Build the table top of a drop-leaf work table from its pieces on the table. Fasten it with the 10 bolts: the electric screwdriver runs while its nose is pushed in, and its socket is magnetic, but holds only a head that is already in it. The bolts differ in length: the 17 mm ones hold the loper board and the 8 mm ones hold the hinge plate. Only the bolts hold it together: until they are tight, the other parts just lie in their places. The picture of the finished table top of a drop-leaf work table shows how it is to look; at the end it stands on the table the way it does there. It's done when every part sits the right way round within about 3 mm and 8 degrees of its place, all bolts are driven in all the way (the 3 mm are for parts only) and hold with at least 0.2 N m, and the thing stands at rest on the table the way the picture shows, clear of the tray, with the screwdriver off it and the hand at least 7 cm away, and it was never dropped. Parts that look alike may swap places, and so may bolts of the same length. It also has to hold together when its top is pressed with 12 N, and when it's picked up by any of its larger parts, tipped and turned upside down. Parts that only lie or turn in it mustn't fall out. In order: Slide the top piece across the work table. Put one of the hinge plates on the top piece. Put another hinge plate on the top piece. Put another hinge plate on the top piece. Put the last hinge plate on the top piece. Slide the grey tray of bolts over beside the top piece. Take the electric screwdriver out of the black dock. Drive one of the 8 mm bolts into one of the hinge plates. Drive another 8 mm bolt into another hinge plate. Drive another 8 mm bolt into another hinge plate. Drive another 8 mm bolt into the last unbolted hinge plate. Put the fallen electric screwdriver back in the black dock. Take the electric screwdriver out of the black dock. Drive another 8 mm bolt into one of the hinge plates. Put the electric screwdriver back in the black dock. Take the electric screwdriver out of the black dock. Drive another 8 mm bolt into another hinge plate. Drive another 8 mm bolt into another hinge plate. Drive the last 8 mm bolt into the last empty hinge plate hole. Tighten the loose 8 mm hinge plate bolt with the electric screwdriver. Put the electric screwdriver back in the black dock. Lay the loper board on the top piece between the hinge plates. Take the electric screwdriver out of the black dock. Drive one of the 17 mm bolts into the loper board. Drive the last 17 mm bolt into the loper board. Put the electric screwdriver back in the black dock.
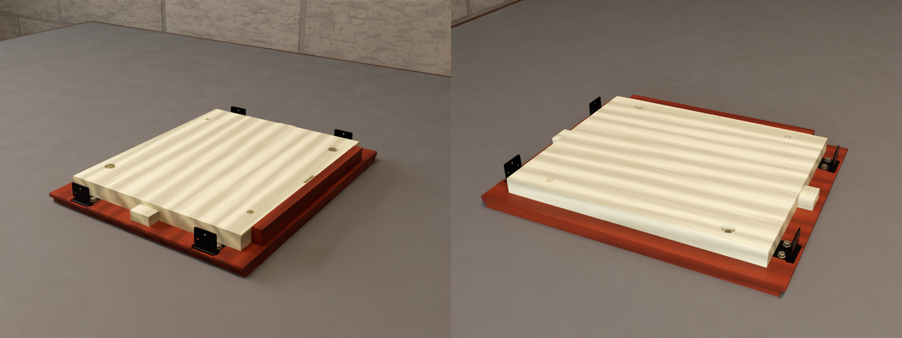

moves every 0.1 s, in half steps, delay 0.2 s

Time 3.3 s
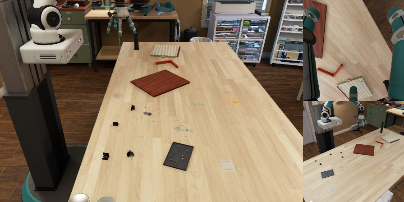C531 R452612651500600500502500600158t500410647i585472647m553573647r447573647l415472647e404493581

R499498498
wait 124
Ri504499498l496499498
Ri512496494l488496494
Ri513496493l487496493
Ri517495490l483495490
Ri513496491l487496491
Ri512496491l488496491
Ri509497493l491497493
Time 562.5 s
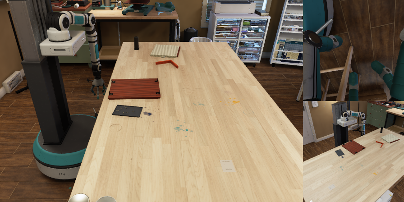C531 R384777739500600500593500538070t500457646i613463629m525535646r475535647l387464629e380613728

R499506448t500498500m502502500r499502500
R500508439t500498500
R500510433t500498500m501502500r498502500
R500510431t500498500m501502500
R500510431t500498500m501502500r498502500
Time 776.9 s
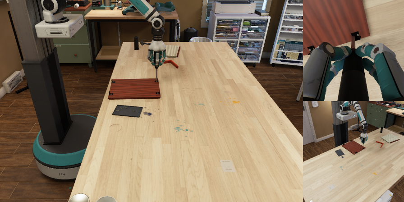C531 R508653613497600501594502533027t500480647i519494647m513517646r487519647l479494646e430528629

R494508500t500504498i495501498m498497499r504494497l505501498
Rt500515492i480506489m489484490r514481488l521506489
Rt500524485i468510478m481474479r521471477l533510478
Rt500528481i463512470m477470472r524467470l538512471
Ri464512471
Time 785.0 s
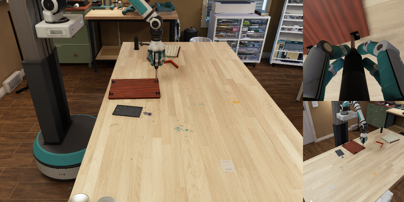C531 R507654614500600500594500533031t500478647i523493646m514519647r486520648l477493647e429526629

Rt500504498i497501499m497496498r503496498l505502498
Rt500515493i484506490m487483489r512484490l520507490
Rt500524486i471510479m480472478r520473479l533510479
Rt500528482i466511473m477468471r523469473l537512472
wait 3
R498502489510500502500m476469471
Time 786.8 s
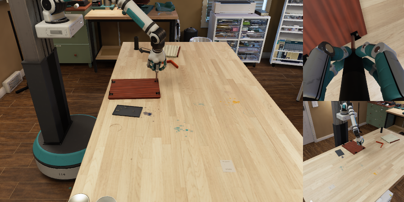C531 R508656601499591541594488531026t500481646i518494645m513517646r487519646l480494646e430542610

R497480497
R499484496
R497490497
hold
R498496501m476470471
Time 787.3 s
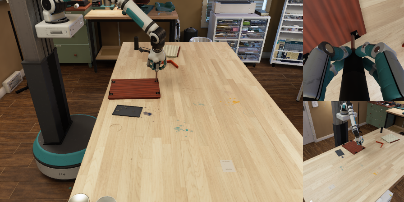C531 R507654599499591542594487531026t500481646i518494645m513517646r487519646l480493646e430542609

hold
hold
hold
hold
hold
hold
hold
hold
hold
hold
hold
hold
hold
hold
hold
Rm475470471
hold
hold
hold
hold
hold
hold
hold
hold
hold
hold
hold
hold
hold
hold
hold
Rr523471473
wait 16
R496492498i467511473
R493478492500502500500
R486464481498504501500
R473452463495512504500
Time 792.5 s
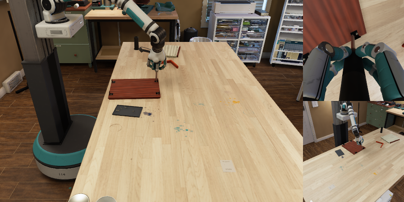C531 R507654599499591542594487531026t500481646i518494645m512517646r486519646l480493646e430542609

R461450449492520509500
R453462440489528512500
R449480438488534513500
R448490434485536513500
R446492433485538513500l535512473
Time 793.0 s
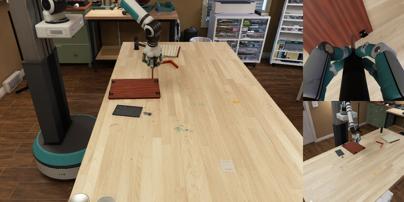C531 R500644588499593538598494517026t500481646i518494645m512517646r486519646l480493646e424532606

R445492434485538510500
R445492434485538510500
R446492435485538510500
R449492436485538508500
R446492435485540508500
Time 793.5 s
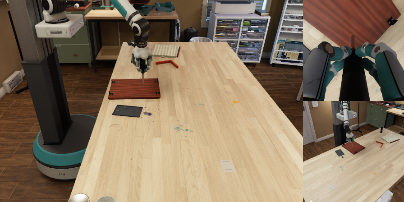C531 R487643571500596526599504485026t500481646i518494645m512517646r486519646l480494646e416524602

R446492435484540506500
R446494435486540505500
R446494435487540503500
R446496435486538502500
R446500438486536502500
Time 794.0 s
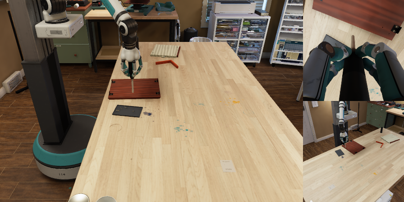C531 R473642553501599513586506449026t500481646i518494645m512517646r487519646l480494646e408518597

R451512444489530502500
R461524452493522501500
R477528470496512501500
R488526486
R496520498r524471473
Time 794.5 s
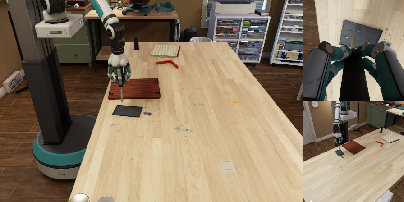C531 R458645534502600501563500423026t500481646i518494645m512517646r486519646l480494646e403518592

R497510500
R497502503m474470470
hold
R498494501499500498500
hold
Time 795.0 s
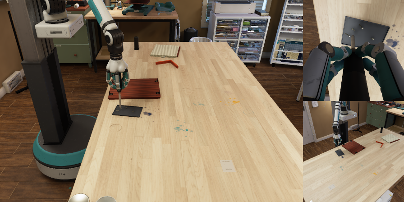C531 R457650532501600500562500422026t500481646i518494645m513517646r487519646l480494646e404522589

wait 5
Rl535511474
Rt499526483
Rt499526483
Rt499526483l535512474
Rt499526483
Rt499526483
Rt499526483
Rt499526483
Rt499526483
Rt499526483
Rt499526483
Rt499526483
Rt499526483
Rt499526483
Rt499526483
Rt499526483
Rt499526483
Rt499526483
R498498507t499526483l535511474
R497506518t499526483
R497512524t499526483
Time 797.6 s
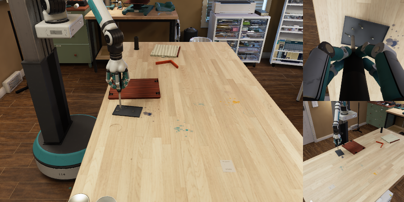C531 R457650532502600500562499422026t500481646i518494645m512517646r487519646l480494646e403521590

R497512521t499526483
R498510513t499526483
R497508508t499526483
R498506504t499526483
R498502501t499526483
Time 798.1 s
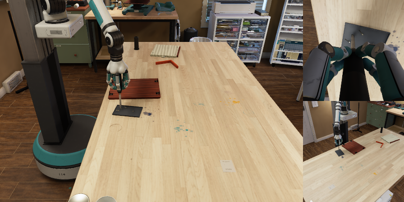C531 R457654536502600500562499422026t500481646i518494645m512517646r487519646l480493646e404521591

R498500501t499526483
Rt499526483
R502500499500496500500t499526483
R507500496500486500500t499526483i467511474
R512500495500478500500t499526483l535512474
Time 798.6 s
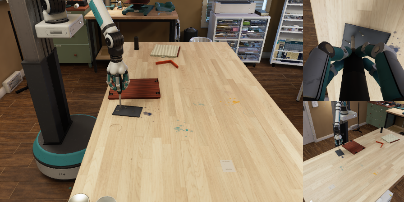C531 R457655537502600500562499422026t500481646i518494645m512517646r487519646l480493646e405522590

R514500495500476500500t499526483
R514500495500476500500t499526483
R514500495499474498500t499526483
R513500497499474498500t499526483
R516500497502474499500t499526483
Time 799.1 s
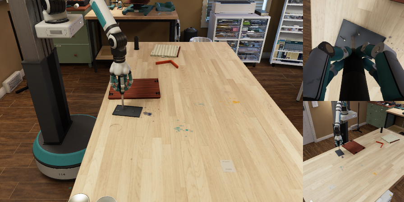C531 R461655535501600500577500436026t500481646i518494645m512517646r487519646l480493646e406525590

R517500498502474499500t499526483
R517500498499474498500t499526483r524470473
R516500500499472498500t499526483
R516500500500472500500t499526483
R517500501500472500500t499526483
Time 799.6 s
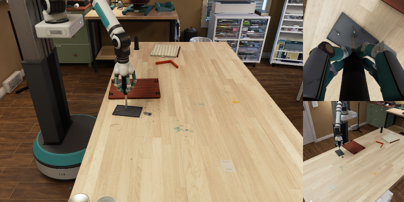C531 R465655534501600501589499454026t500481646i518494645m512517646r487519646l480493646e408528589

R517500501499472498500t499526483
R515500502500472497500t499526483
R517500504502474499500t499526483
R517500504500474500500t499526483
R515500505500472500500t499526483
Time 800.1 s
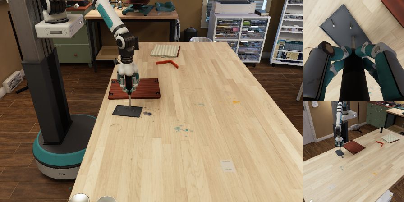C531 R470655533501600501598499482026t500481646i518494645m512517646r487519646l480493646e410531589

R515500505499472498500t499526483
R517500507500474497500t499526483
R517498507502476499500t499526483
R515500508500478500500t499526483
R514500509500482500500t499526483
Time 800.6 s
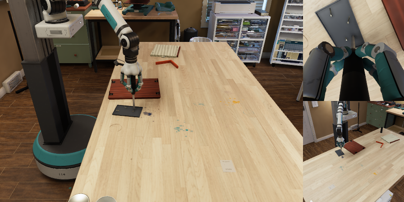C531 R474655534501600501600499504026t500481646i518494645m512517646r487519646l480493646e413533590

R515500511500488500500t499526483
R515500511500494497500t499526483
R515500511t499526483
R512498511t499526483
R509500513500500500500t499526483r524470472
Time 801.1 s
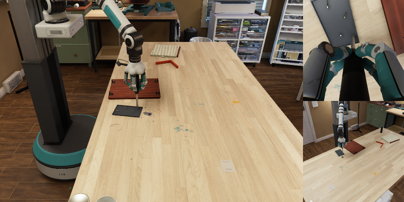C531 R479655536501600502598499519026t500481646i518494645m512517646r487519646l480493646e415535591

R505500512500496500500t499526483
R502500506500488500500t499526483
R501500504502480499500t499526483i468511474
R500500503502472499500t499526483
R498500501502474499500t499526483
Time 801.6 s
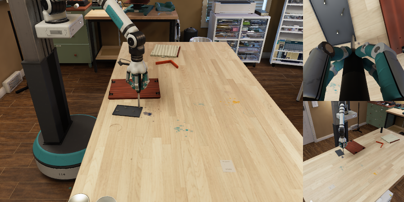C531 R481655538500600501597500525026t500481646i518494645m512517646r486518646l479493646e416536592

R498498501502484499500t499526483r525471472
Rt499526483
R498496504t499526483
R498494504t499526483
Rt499526483
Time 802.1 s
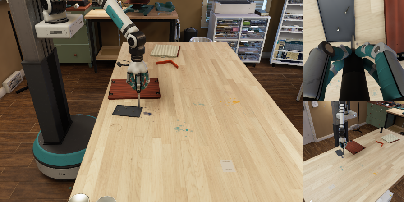C531 R481655538500600501592500539026t500481646i518494645m512517646r486518646l479493646e416536592

R498492501t499526483
R497490500t499526483
R497490500t499526483
R498492501t499526483
Rt499526483
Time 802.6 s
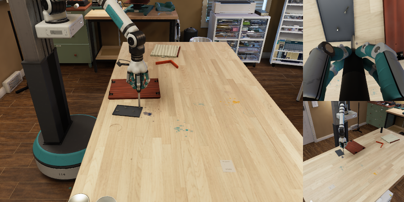C531 R481654538500600502592499539026t500481646i518494645m512517646r486519646l480493646e416535592

Rt499526483
Rt499526483
Rt499526483i468510474
R497494503500502500500t499526483l535513473
R493488501502508496500t499526483
R486482499502518490500t499526483
R473482497503532482500t499526483
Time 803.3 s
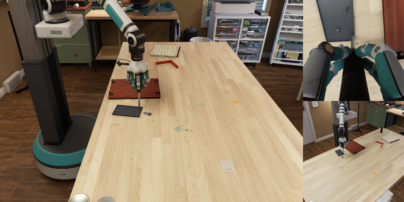C531 R481654538501600502593499538026t500481646i518494645m512517646r486519646l479494646e416535592

R460490497507546475500t499526483
R455496497512554471500t498526483
R454500495516556470500t498526483
R454506495519556470500t498526483
R455510497523554472500t498526483
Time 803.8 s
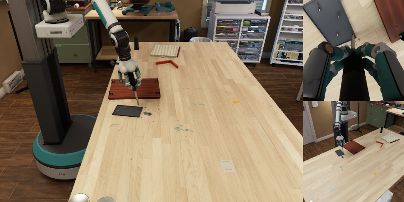C531 R473652537523597505597477500026t500481646i518494645m512517646r486519646l479494646e407525590

R456512496526552472500t498526483
R458512494529552472500t498526483
R458516497533550471500t498526483
R459518499536548471500t498526483
R460520497537546473500t498526483
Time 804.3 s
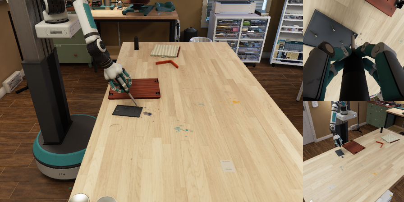C531 R463655536550586508575461446026t500481646i518494645m512517646r486519646l480494646e396521584

R462522496540544473500t498526483i468511475
R463526498544542472500t498526483
R463526498544540472500t498526483
R465528496547536472500t498525483
R468534496549532471500t498525483
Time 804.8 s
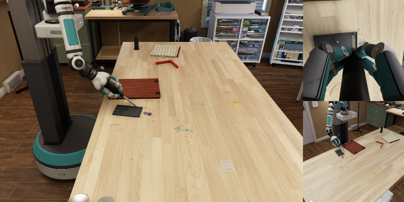C531 R454662534574566511535476409026t500481646i518494645m512517646r486519646l480494646e387530573

R470538497546526471500t498525483
R475538498540520473500t498525483
R480534499527512476500t498525483
R487528501514506483500t498525484
R493516501505502490500t498525484
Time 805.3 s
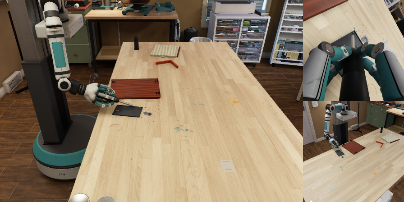C531 R447671533591539512509511401026t500481646i518494645m512517646r486519646l480494646e379550562

R497504503t498525484r525471472
Rt498525484
Rt498525484
Rt498525484
Rt498525484
Rt498525484
Rt498525483
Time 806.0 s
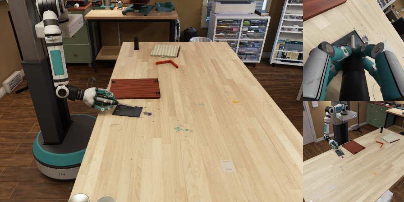C531 R445675533594533512508514401026t500481646i518494645m512517646r486519646l480494646e377559560

Rt498525483
Rt498525483
Rt498525483
Rt498525483
Rt498525483
Rt498525483
Rt498525483
Rt498525483
Rt498525483
Rt498525483r526471471l536512473
Rt498525483
Rt498525483
R500498503t498525483
R507500505t498525483
R511504506t498525483
R512504508t498525483
R511504506t498525483
R511502506t498525483
R511500509t498525483
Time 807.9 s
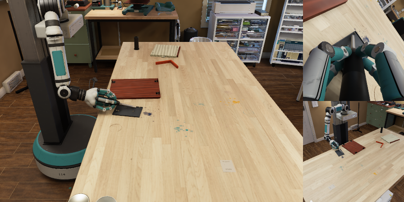C531 R448676534594533513508514401026t500481646i518494645m512517646r487519646l480494646e378560561

R511498506t498525483r525470471
R510498505t498525483
R508498503t498525484r525471472
R507498502t498525484
R507498502t498525484m474470469
